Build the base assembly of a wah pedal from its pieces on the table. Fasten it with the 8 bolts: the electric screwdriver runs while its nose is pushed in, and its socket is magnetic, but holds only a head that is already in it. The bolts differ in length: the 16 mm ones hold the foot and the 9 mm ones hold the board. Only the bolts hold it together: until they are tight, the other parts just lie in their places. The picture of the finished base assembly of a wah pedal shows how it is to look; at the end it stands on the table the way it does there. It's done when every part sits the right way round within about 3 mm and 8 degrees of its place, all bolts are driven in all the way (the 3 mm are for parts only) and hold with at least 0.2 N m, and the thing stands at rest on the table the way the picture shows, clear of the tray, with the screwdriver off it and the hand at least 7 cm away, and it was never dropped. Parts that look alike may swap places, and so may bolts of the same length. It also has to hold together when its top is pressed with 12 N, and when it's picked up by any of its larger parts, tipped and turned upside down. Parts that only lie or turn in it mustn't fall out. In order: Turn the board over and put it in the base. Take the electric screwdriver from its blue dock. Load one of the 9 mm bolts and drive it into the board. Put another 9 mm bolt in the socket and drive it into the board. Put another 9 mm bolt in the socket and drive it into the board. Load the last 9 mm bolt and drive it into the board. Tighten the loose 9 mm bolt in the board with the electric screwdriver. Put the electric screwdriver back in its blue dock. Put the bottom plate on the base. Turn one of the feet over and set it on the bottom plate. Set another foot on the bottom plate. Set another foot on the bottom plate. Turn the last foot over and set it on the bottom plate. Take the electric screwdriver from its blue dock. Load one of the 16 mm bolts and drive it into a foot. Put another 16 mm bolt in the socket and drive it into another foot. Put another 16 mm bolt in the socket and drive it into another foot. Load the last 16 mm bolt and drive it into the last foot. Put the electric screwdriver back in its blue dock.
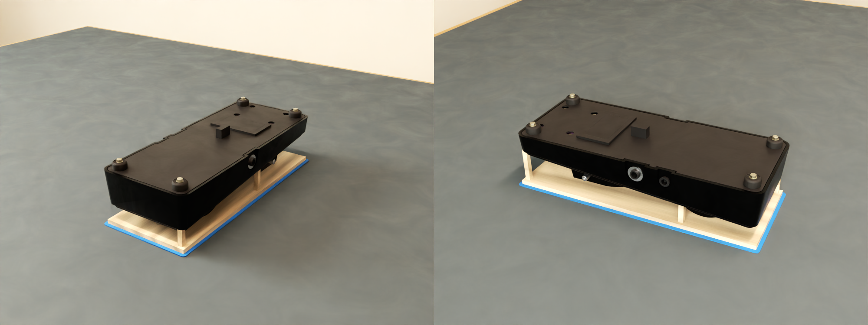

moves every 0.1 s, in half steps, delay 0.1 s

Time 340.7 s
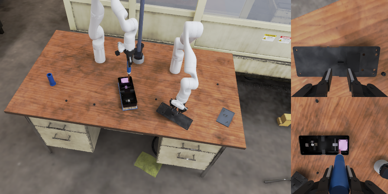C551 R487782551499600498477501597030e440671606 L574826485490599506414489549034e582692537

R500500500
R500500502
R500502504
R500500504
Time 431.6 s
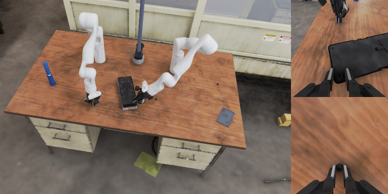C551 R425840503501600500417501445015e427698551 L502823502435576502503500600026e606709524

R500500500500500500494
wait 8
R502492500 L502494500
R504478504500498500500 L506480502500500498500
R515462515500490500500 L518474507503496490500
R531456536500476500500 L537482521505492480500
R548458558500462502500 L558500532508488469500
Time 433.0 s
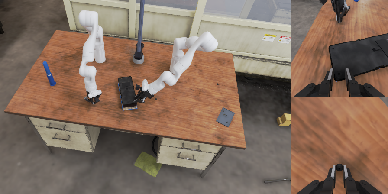C551 R427835505501600500419501441015e427693557 L505820503438579502501498600026e603701531

R557468574500456502500e524458558 L577518542509484461500
R564474583502452500500 L589528546507482454500
R564474585502450500500 L595532547505480452500
R564472583500450500500 L591530543503478452500
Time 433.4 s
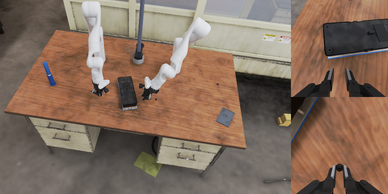C551 R440828520500600500443500418015e431684569 L521824512462593501488494599026e585687544

R564474581500452500500 L587534544503478454500
R564476581502452500500 L575532539501482460500
R564476581502452500500 L560532532500486466500
R563478579500452500500 L543530521500490474500
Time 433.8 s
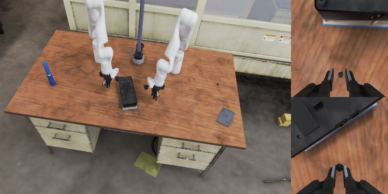C551 R453823538500600500475500403015e433678581 L538830520490599500472497596026e569683552

R561482575500454500500 L523528514499494484500
R553492566502460500500 L510520507499498492500
R542502553502468500500
R527512536502478500500
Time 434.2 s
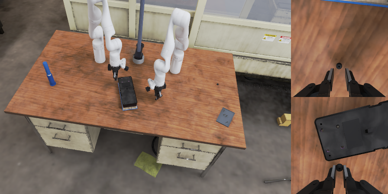C551 R464820551500600500504500400015e435676587 L542835523499600500468500595026e563684551

R515518519500488500500
R506518504
hold
hold
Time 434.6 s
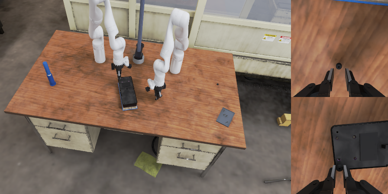C551 R468823556500600500514500401015e438677586 L542835523500600500469500595026e562685551

hold
R500500500
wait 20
R500504498
R500508498
hold
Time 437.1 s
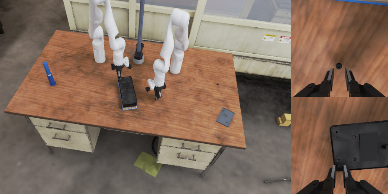C551 R468823556500600500514500401015e438677586 L542835523500600500469500595026e562685551

hold
hold
hold
hold
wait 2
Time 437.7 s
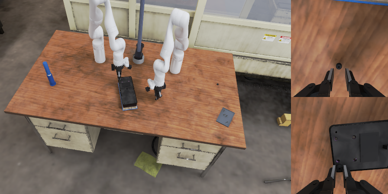C551 R468824556500600500514500401015e438677585 L542835523500600500469500595026e562685551

hold
hold
hold
hold
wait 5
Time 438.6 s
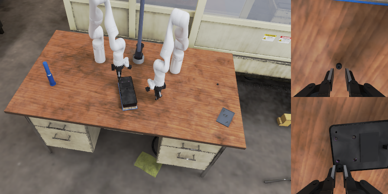C551 R468824556500600500514500401015e438677585 L542835523500600500469500595026e562685551

hold
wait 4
R500502500500500500514
R500502500500500500511
hold
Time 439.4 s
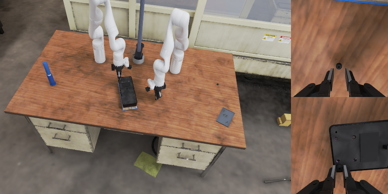C551 R468824556500600500514500401021e439677585 L542835523500600500469500595026e562685551

hold
hold
hold
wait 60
L502508500
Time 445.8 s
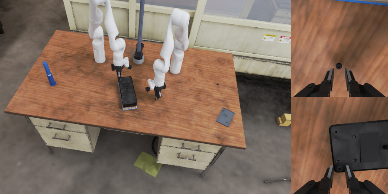C551 R468824556500600500514500401026e439677585 L542835523500600500469500595026e562685551

L504522500
L506530500
L502524500
L500514500
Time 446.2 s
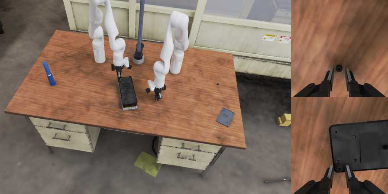C551 R468824556500600500514500401026e439677585 L543840522500600500469500595026e561687547

hold
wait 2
L500500500500500500484
hold
hold
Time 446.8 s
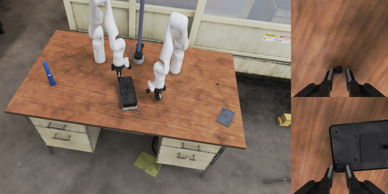C551 R468824556500600500514500401026e439677585 L543841523500600500469500595026e560688547

hold
hold
hold
L500500500500500500494
hold
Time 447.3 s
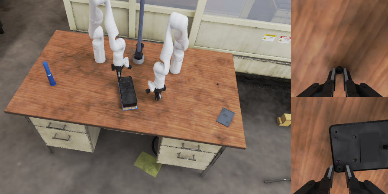C551 R468824556500600500514500401026e439677585 L543841523500600500469500595015e560688547

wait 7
R500498500 L498498500
R498486498 L498486500
R492470493 L494470504
R473460482 L475458516500502500500
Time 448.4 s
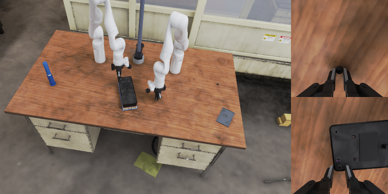C551 R467821555500600500514500401026e437676587 L542838523500600500469500595015e561686549

R452458470 L454454533500504500500
R433464457 L434460547500506498500
R423472450e463494507 L426468557500508498500
R418478448 L419474560500508500500
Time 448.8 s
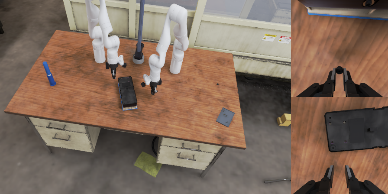C551 R457814548500600500514500401026e430674591 L532830530500600500472500596015e559682557

R419480452 L415472560500508500500
R431486459 L415474560502508500500
R444488466 L411474560500508500500
R460492477 L415478560500508500500
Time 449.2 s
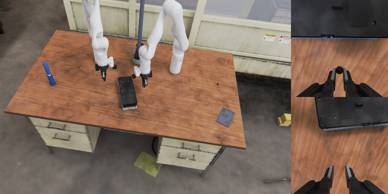C551 R442810539500600500514500401026e423673591 L515825543500600499477501597015e551680567

R473494484 L415476560500508502500
R486498493 L424482557502508500500
R494498496500500500500 L428486553502508500500
L441498544500506500500
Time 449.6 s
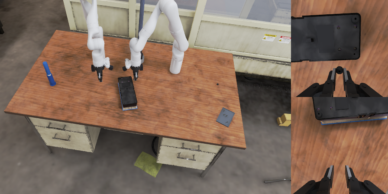C551 R437809536500600501514501401026e420673590 L496820556500600500483500599015e543680575

L453508535
L472518520500502500500
L487520507
L500514500
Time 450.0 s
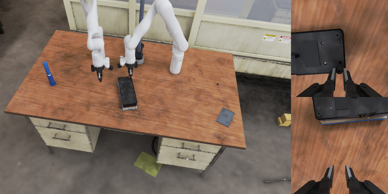C551 R437809536500600501514501401026e420673590 L489822561500600499485501599015e538682577

hold
L500500500
hold
hold
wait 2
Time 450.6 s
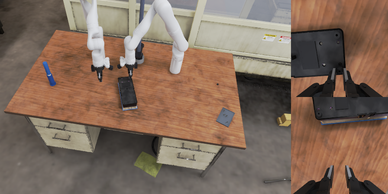C551 R437809536500600501514501401026e420673590 L489823561500600499485501599015e537683576

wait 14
L500502500
L502502500
L504504502
L502504502
L500504500
hold
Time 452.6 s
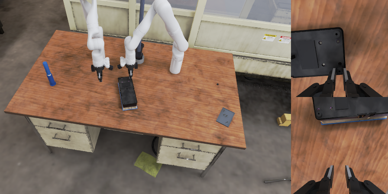C551 R437809536500600501514501401026e420673590 L490824561500600499485501599015e537683576

hold
hold
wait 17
L502500500500500500514
L502500500500500500511
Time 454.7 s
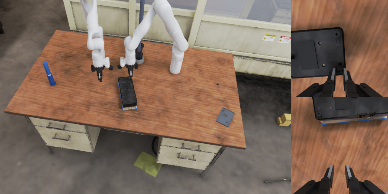C551 R437809536500600501514501401026e420673590 L490824561500600499485501599015e537683576

L500500500
hold
hold
hold
